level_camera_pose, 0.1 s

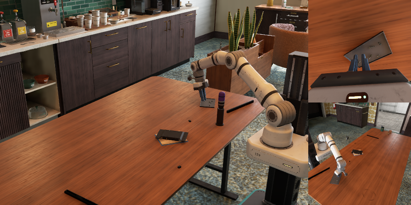R 327 892 2185, 21 96 -19, 67 0 74, 11. Base. Camera 930, 0 39 92, 100 0 0
R582723796521596481567500574011 B500500500

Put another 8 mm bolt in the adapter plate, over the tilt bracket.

R584723794512598483581501559011
